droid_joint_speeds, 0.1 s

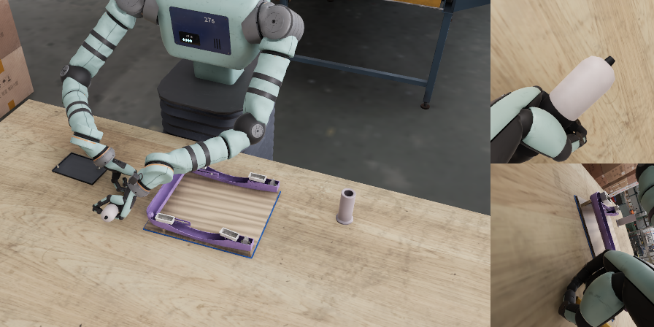R joints 43 34 -44 85 100 -74 -62, 479 -77 -1, 29 11 -95, -38 92 -1, 0, tips 15 34 90, 16 44 91, 6 38 53. L joints 46 6 -29 64 51 -48 144, 622 -74 65, 41 -91 -7, -35 -22 91, 0, tips 13 -32 102, 17 -37 103, 3 -36 101. Torso joints 239. Base. Camera 1477 688 1132, -71 -28 -64, -37 93 1

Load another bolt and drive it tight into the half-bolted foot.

[0.00, 0.00, 0.00, 0.00, 0.00, 0.00, 0.00, 1.00, 0.000, 0.000, 0.000, 0.000, 0.000, 0.000, 0.000, 0.000, 0.000, -0.06, -0.01, -0.01, 0.08, -0.06, -0.02, 0.05, 1.00, 0.000, 0.000, 0.000, 0.000, 0.000, 0.000, 0.000, 0.000, 0.000, 0.000, 0.000, 0.000, 0.00]
